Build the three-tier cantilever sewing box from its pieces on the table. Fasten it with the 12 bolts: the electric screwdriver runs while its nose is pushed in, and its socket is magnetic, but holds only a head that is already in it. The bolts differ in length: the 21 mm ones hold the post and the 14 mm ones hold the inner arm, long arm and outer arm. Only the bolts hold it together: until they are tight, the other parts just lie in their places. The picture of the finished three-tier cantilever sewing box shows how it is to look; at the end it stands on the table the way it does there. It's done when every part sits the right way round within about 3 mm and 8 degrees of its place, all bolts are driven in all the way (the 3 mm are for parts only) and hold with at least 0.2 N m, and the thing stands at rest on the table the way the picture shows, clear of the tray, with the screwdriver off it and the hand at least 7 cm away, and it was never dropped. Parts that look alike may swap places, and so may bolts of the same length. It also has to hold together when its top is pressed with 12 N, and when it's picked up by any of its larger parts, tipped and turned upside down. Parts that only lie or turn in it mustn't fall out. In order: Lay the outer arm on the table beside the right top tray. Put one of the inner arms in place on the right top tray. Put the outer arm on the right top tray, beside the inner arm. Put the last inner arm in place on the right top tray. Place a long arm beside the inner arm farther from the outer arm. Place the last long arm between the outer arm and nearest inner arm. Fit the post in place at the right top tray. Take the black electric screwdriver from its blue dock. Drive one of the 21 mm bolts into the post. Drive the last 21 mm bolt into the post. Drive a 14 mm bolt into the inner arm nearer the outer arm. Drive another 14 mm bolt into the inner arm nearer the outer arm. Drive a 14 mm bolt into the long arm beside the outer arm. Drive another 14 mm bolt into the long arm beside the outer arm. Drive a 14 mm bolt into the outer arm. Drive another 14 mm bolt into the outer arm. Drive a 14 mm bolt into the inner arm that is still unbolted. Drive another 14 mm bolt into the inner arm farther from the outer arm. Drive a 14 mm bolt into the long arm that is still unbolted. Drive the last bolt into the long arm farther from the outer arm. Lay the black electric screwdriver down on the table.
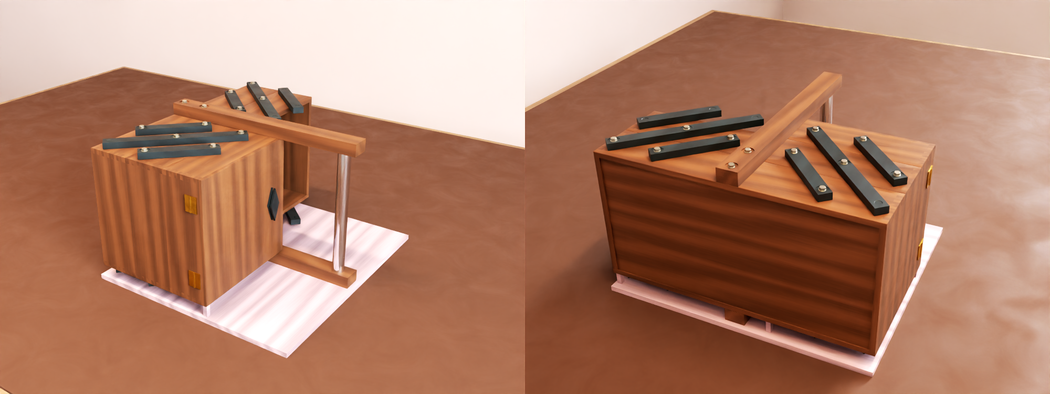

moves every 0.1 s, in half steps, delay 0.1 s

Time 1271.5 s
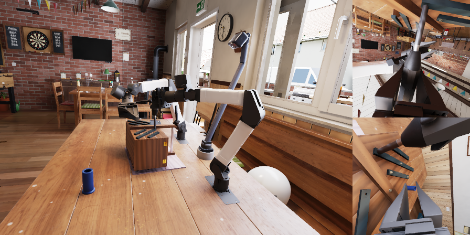C514 R455560476524541412513409461022 L470547482416524549450502414034

R369546585517528534500 L525630486
R366552597521528534500 L525630486
R369552603523526532500 L526630484
R376552610525524533500
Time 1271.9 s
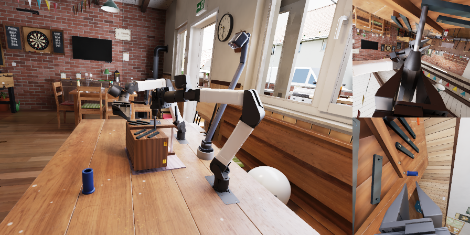C514 R438564487506547412520413454022 L470547482417525549450502414034

R386550617527522531500
R395552624529522529500 L526630484
R404554631531520527500
R412554636532518525500
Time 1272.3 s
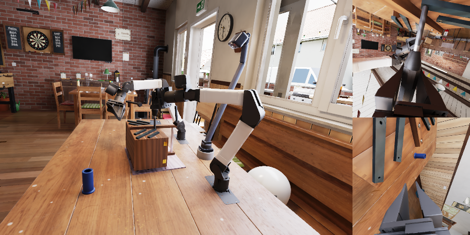C514 R422568503489555417525421444022 L470548482417525549450502414034

R419556643534518523500 L526632484
R425556649534516520500
R431558652536514518500
R438558653537514516500 L526632484
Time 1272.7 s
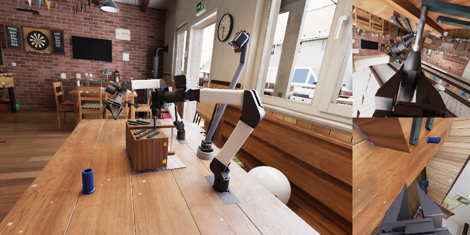C514 R411574522474563426526431432022 L470548482417525549450503414034

R448558656537512514500
R460560657537510510500
R468558660537508508500 L526632484476502457500
R474558662540508506500 L526634484
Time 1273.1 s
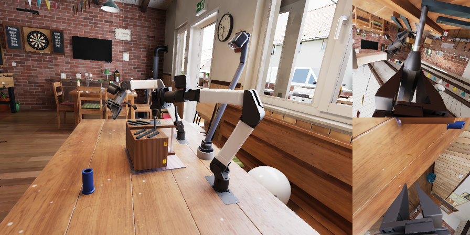C514 R404580543465570438524443422022 L470548482417525549450503414034

R482556663540506504500
R490554664540506502500
R496550662538504500500
R504548663538502498500 L528634485
